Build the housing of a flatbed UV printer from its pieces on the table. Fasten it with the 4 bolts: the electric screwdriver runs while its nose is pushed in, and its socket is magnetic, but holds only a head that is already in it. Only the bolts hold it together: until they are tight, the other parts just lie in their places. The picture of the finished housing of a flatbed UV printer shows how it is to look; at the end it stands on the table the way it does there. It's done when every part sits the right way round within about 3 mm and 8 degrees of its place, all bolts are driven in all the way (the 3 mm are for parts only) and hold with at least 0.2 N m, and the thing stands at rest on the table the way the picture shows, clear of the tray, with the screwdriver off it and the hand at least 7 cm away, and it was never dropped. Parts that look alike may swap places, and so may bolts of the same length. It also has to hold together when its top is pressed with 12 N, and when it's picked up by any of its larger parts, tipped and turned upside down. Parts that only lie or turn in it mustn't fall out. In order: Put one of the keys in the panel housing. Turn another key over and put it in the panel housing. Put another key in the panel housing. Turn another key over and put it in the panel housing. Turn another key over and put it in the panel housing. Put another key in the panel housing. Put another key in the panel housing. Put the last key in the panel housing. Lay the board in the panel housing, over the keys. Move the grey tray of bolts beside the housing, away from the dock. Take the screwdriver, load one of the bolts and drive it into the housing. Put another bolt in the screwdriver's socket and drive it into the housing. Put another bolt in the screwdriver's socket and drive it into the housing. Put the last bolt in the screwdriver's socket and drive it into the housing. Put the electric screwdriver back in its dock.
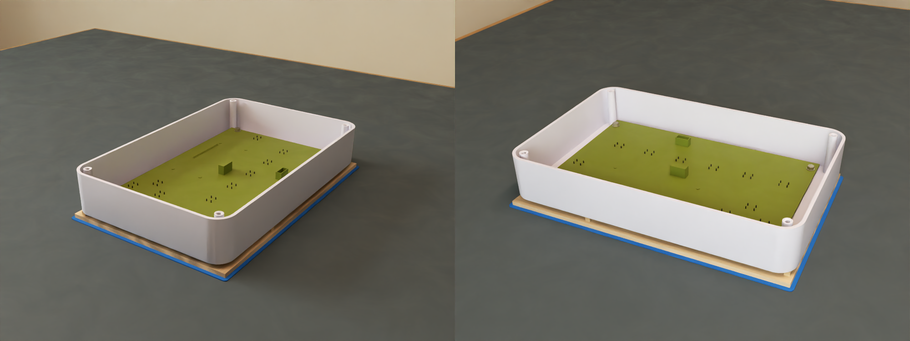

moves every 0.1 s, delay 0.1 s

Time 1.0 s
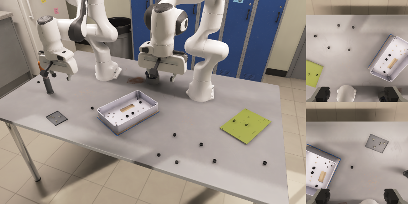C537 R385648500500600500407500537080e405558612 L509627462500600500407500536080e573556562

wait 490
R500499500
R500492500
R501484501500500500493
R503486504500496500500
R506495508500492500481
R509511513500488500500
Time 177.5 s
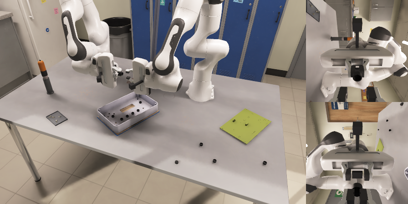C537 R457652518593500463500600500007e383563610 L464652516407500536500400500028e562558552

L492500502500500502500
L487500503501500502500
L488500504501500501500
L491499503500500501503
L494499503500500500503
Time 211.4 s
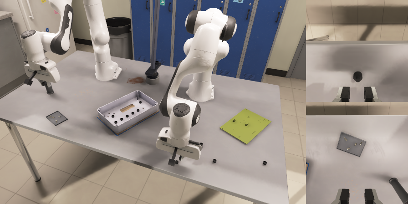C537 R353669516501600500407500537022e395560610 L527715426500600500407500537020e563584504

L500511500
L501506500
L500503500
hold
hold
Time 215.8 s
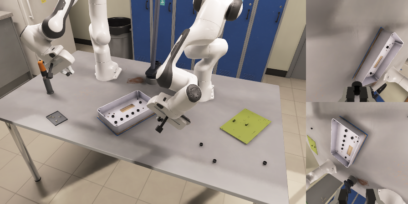C537 R392653519562578500427558537026e408557615 L506682463454578542422442523007e572567525

R543500505493503481500 L476476540507498519500
R541501505492504482504 L476476538507497519500
R541500503491504483500 L476476536506496519500
R540499502491504483500 L475477536505496519500
R540500502490504483500 L476479535504496519500
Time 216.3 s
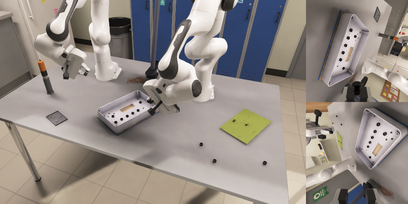C537 R414653521584553486452583529027e414557617 L493670483429554546445417511007e569561538

R540500501490505484500 L477480534504496519500
R540500501490505484500 L477481533503496520500
R539499500489505484500 L477481532503495520500
R537500500489506485500 L477482531503495519500
R538501498489506486503 L475484531502495518500
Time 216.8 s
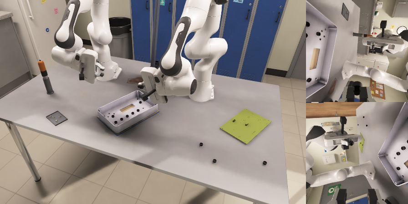C537 R435652521593523472480597514030e415557618 L481659501412523542476403503007e565558550

R541502496490505487500 L471487531501495516500
R540502495493504490500 L470490527501496513500
R532501495497502494494 L474494519
R521501495499501498500 L482497511
R509501497 L491499505
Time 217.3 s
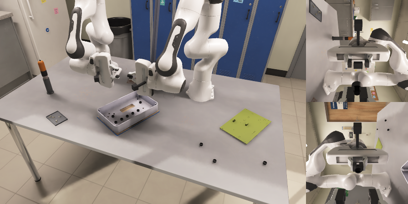C537 R455652519593500464500600500033e411558612 L467653515407500536500400500007e562558553

hold
hold
hold
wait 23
R501500500500500500503
R507500499500499500500
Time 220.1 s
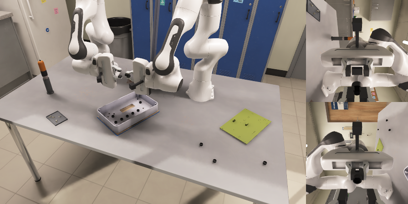C537 R457652518593500463500600500027e410558611 L465653516407500536500400500007e562558553

R513501497500498500500
R513501496500499500496
R509501496
R507500498
R506500498
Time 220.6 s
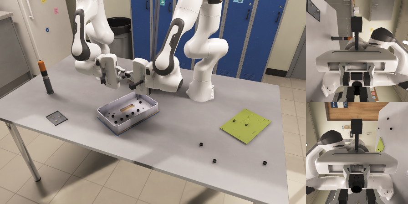C537 R462653517594500465501600500027e409559609 L464653516407500536500400500007e562558553

hold
hold
hold
R500499500500500500474
hold
R500500500
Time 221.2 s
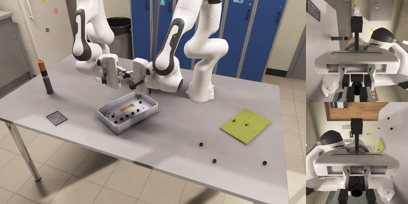C537 R463653517594500465500600500023e409559609 L465653516407500536500400500007e562558553

hold
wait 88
L500500500500500500515
hold
hold
hold
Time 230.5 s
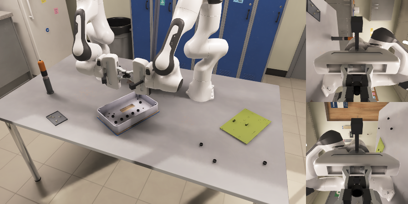C537 R463653517594500465500600500016e409559609 L464653516407500536500400500017e562558553

hold
R495500501 L506500496
R488500502 L514500490
R485502496501499504500 L520503479499500497500
R487506488502497509500 L522507468497500492504
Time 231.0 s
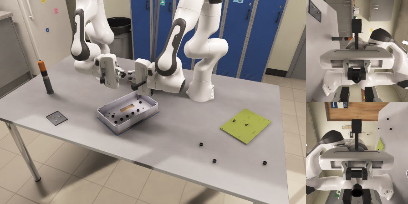C537 R460653517593500464500600500016e409559609 L468653513407501536499400500022e562558553

R489509484503496514500 L524510460495500488500
R491511484504496517500 L527513458494500484500
R493511486504496518500 L529515460493500482500
R494512488504495518500 L530515462493500482500
R494513489503495518500 L531516465493500482500
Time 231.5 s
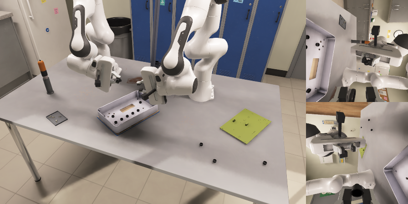C537 R455658509592528473473596506016e407559608 L482659493410528535474404510026e565558550

R494513489503495519500 L533518466493500482500
R493514490503495518500 L533519468492500482500
R493515491503495518500e491504490 L533520467492500482500
R492516492502494518500 L532519469493500482500
R493515493502493518500 L534520470493500482500
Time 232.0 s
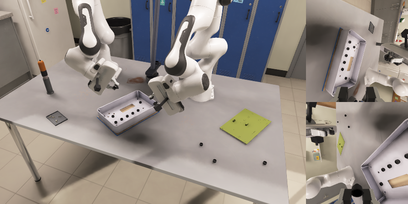C537 R451666504580558484443582506016e404561603 L500669475425559529445419521026e568559545

R493516494502494517500 L536521473493500481500
R493517495501494517500 L538522475493500481504
R493518496501493517500 L539522477493500482500
R493518497501492518500 L539522478492500482500e509503488
R492520499501492518500 L540523480492500482500
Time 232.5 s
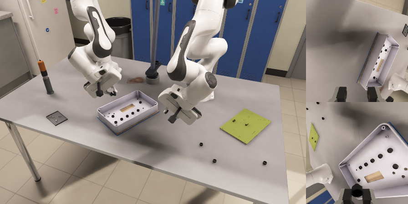C537 R447675501559580495419559500016e401563597 L520680461448583520422444530030e571560539

R491520500500493517500 L540524482493500482500
R491521501500493517500 L541526485493500482500
R492521502500492517500 L541527488493500481503
R491522503499491517500 L542528490492500481500
R490523504499491516500 L543529492492500482500
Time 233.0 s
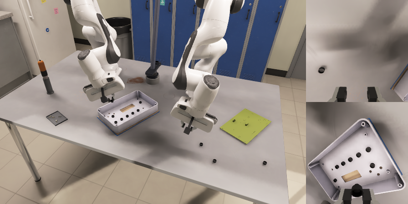C537 R443685501531595502406531487016e402566591 L542693453478597509409477535030e576563531

R491523506498492516500 L541531497494500485496
R491524508498492517500 L535532504495500488500
R490525512497491517500 L524529507497501492500
R488528516497491516500 L513523506
R489530520497492514500 L505514504
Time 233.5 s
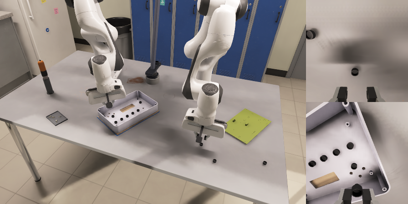C537 R437698505501600501404502471016e407569586 L559708453500600500407500537028e577568523

R490532522497493512500 L502506502
R493529519498496508500 L500501501
R496523513
R499513506
hold
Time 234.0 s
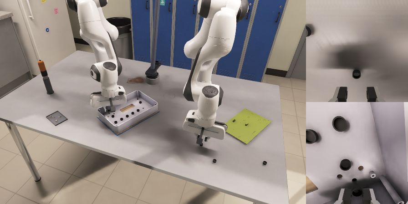C537 R434712514487599497408487464016e411572581 L560710453500600500407500537028e578569520

hold
hold
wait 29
R500502500
R499504501
R500505501
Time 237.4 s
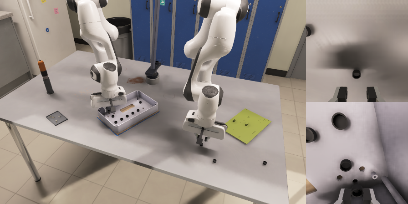C537 R434713514487599497408487464016e411573580 L560710453500600500407500537028e578569520

R500504501
R500503501
R500503500
R501503500
hold
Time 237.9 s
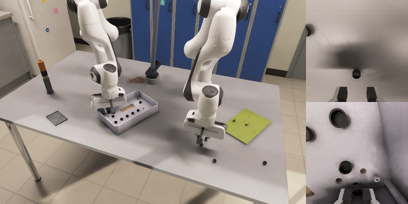C537 R434715515487599497408487464016e411574579 L560710453500600500407500537028e578569520

hold
R501501500
hold
R502501501
R502501501
hold
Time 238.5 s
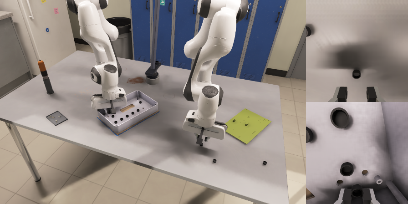C537 R434716515487599498408487464016e412575579 L560710453500600500407500537028e578569520

hold
R501501501
R501502501501499497500
R500502501502499494500
R500502501502500493500
R500502500501500493500
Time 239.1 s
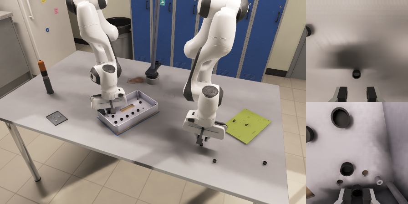C537 R434716515491600499408491463016e410575578 L560710453500600500407500537028e578569520

R500503500501500494500
R500503500501500495500
hold
hold
hold
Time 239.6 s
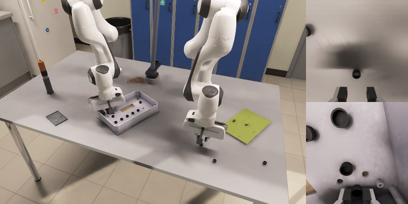C537 R434716515500600500407500463016e405576578 L560710453500600500407500537028e578569520

hold
hold
hold
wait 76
L500501500500500500503
L500508500
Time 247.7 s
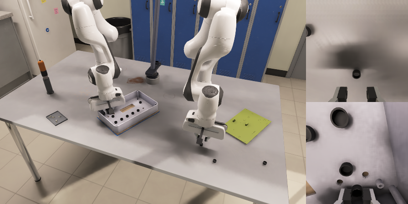C537 R434716515500600500407500463016e405576577 L560710453500600500407500537028e578569520

L501517500
L501519501500500500495
L501515501
L500509501
L500506501500499500506
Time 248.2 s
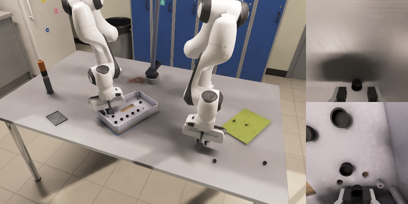C537 R434716515500600500407500463016e405576577 L560718454500600500407500537026e578573515

hold
L500501500500500500500
hold
L500500500500500500474
hold
hold
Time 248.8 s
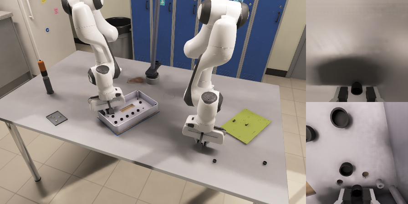C537 R434716515500600500407500463016e405576577 L560719454500600500407500536022e577574513

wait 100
R500500500500500499515
R500500500500500499505
hold
hold
R500498500 L500498500
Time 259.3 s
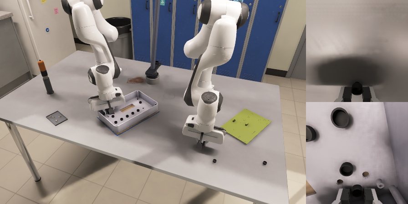C537 R434716515500600500407500463021e405576577 L560719454500600500407500536015e577574514

R500488500 L500489501
R499474498 L498479503
R497461492 L490471509
R494455485 L482471517500500499500
R488453479 L473475525500500498500
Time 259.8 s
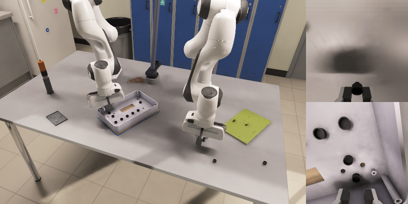C537 R433707514500600500407500463021e404570584 L559711456500600500407500536015e577569520

R482454476 L467480531500499497500
R474458477 L463485534
R467462479 L463488535500500498500
R459466484 L463490535501500498500
R455469490 L462490534501500498500
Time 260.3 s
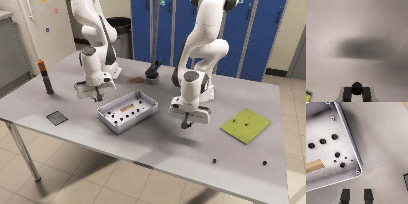C537 R422684502501600500407501463021e404564596 L542701471503600499406504535015e570561537

R451476496 L462491534500499498500
R448482501 L463493535
R447487507 L463494535500500499500
R447489512 L463495535501500499500
R447492515 L462495536501500498500
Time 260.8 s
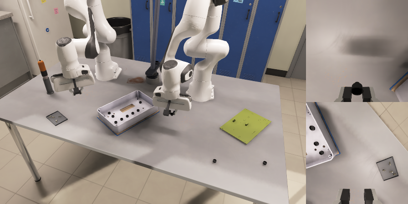C537 R396672501501600500407501463021e402561603 L522697490507600498406507533015e564558550

R447494516 L462497537500500498500
R448496517 L463498537500500498500
R448497518 L464500536
R449499518 L464504535500499499500
R454500517 L464509535
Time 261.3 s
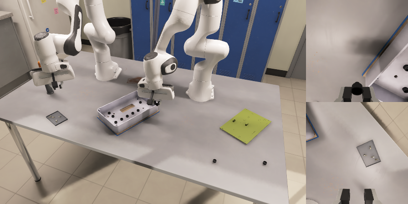C537 R369669509501600500407501463021e400560608 L503695509511599498406511532015e560558555

R465500513 L465515534500500499500
R477499509 L468521532501500499500
R489500505 L476529525501500499500
L485533516e476521461
L494530507
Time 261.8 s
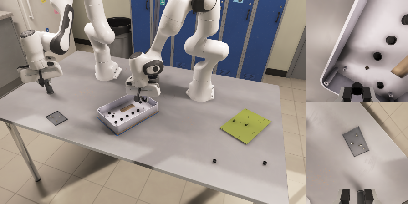C537 R352669516501600500407501463021e397560609 L486704526514599497406514531015e551563543

L498522502
L499512500
hold
hold
hold
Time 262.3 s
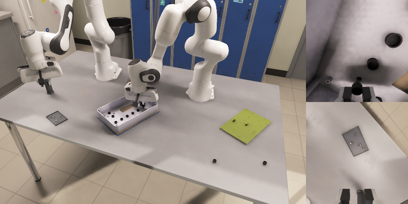C537 R352669516501600500407501463021e397560609 L484713528513599498406513531015e544569533

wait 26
L500501500
L500503499
L499504499
L499504500
L500503500
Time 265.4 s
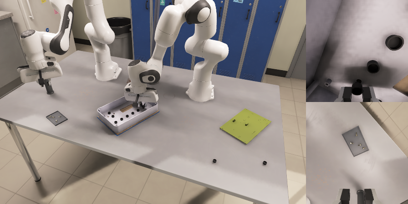C537 R352669516501600500407501463021e397560609 L484714527514599498406513531015e544570532

L500502500
L500502500
L500502500
L499501500
L499502500
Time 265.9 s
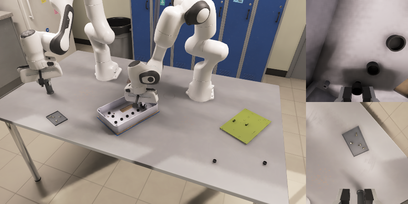C537 R352669516501600500407501463021e397560609 L484715528514599498406514531015e543571532

L498502500
hold
L498502500
hold
hold
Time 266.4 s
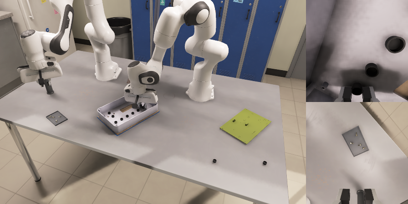C537 R352669516501600500407501463021e397560609 L484716528514599498406514531015e542571531

L499500500500500501500
L500500500500500503500
L500501500501500505500
L501501500501500506500
L501501500501500507500
L501501500501500507500
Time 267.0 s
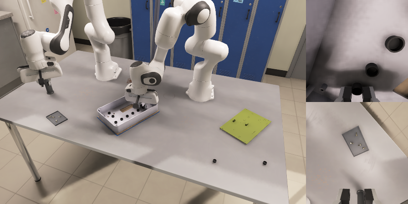C537 R352669516501600500407501463021e397560609 L484716528508600499405508531015e543571531

L500502500501500505500
L500502500501500503500
hold
hold
hold
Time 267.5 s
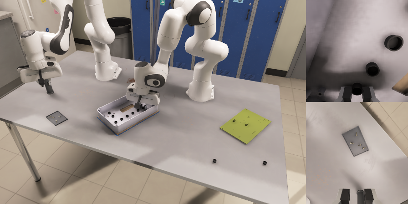C537 R352669516501600500407501463021e397560609 L484717528500600500405500531016e543571530

hold
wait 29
L500501500500500500515
L500501500500500500505
hold
hold
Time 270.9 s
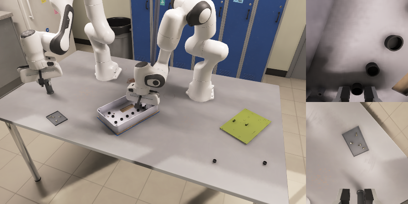C537 R352669516501600500407501463021e397560609 L484717528500600500405500531028e543572530

hold
hold
L500499500
L500492499
L500481499
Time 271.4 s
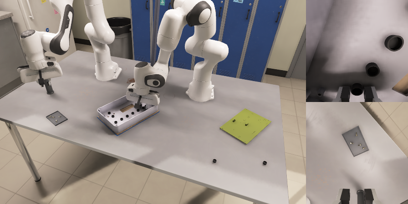C537 R352669516501600500407501463021e397560609 L484717528500600500405500531021e543572530

L503470494
L511465488500500500505
L520468478
L529475469500500499503
L534481463
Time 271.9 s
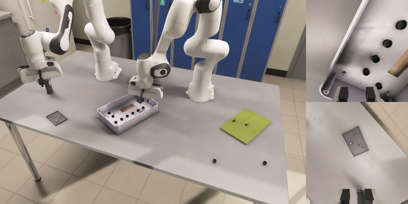C537 R352669516501600500407501463021e397560609 L490701521499600500405499532026e555562542

L536486462500501499500
L536490461
L535492460
L534494460
L534495459500500500500
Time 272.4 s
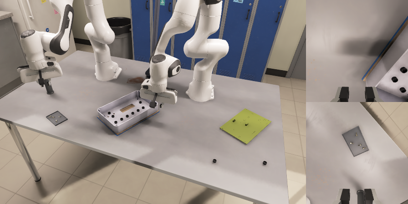C537 R352669516501600500407501463021e397560609 L508695500500600500406500533024e561558554

L535497459500500500505
L535498459
L535499460499500499500
L535500461
L535500462
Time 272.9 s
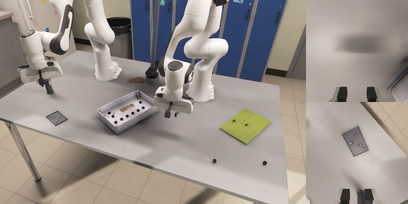C537 R352669516501600500407501463021e397560609 L526694479500600500406500534029e565559547

L535500462500500500500
L535501461500501500500
L536503459
L536505459
L535507461499500500500e521511473
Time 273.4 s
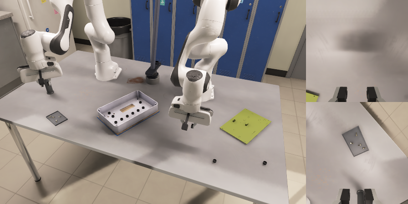C537 R352669516501600500407501463021e397560609 L545695458500600501406500535029e573561536

L534507461
L533507461
L532509461
L533513462500501500500
L530518465
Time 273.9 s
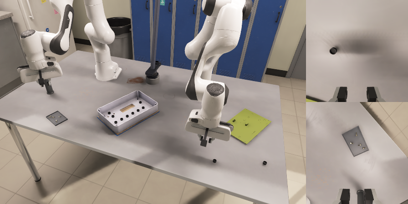C537 R352669516501600500407501463021e397560609 L563699438500600500407499536029e583569522

L525523470
L515523480
L506521491
L500513498
hold
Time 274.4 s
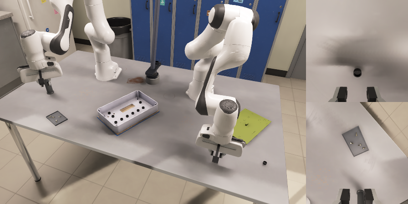C537 R352669516501600500407501463021e397560609 L572710427499600501407499537029e589579510

L500500500
hold
L499500500
hold
hold
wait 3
